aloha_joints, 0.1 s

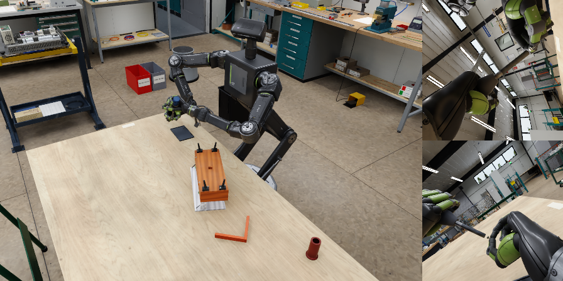R joints 82 45 -139 116 -52 -75 -151, 482 -115 117, 54 82 -17, 83 -50 23, 0, tips 18 40 106, 19 52 108, 7 44 66, -10 42 58, -21 41 52. L joints 61 31 -83 107 -56 -26 43, 540 -71 240, 96 -29 0, 27 90 -34, 0, tips 15 -43 124, 17 -52 123, 6 -42 77, -10 -38 74, -22 -36 71. Torso joints 370. Base. Camera 1194 1400 1103, -45 -69 -56, -84 54 2
[1.063, 0.535, -1.449, 1.871, -0.973, -0.454, 0.753, 0.00, 0.015, -0.043, 0.124, 0.017, -0.052, 0.123, 0.006, -0.042, 0.077, -0.010, -0.038, 0.074, -0.022, -0.036, 0.071, 1.437, 0.777, -2.422, 2.033, -0.913, -1.301, -2.644, 0.00, 0.018, 0.040, 0.106, 0.019, 0.052, 0.108, 0.007, 0.044, 0.066, -0.010, 0.042, 0.058, -0.021, 0.041, 0.052, 0.370, 0.000, 0.000, 0.000]

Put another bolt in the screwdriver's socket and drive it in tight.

[1.071, 0.537, -1.454, 1.874, -0.957, -0.456, 0.747, 0.00, 0.017, -0.057, 0.118, 0.019, -0.041, 0.118, 0.006, -0.042, 0.073, -0.010, -0.041, 0.066, -0.021, -0.039, 0.060, 1.439, 0.778, -2.420, 2.033, -0.912, -1.298, -2.645, 0.00, 0.018, 0.042, 0.105, 0.020, 0.048, 0.105, 0.007, 0.044, 0.066, -0.011, 0.042, 0.058, -0.021, 0.041, 0.052, 0.370, 0.000, 0.000, 0.000]
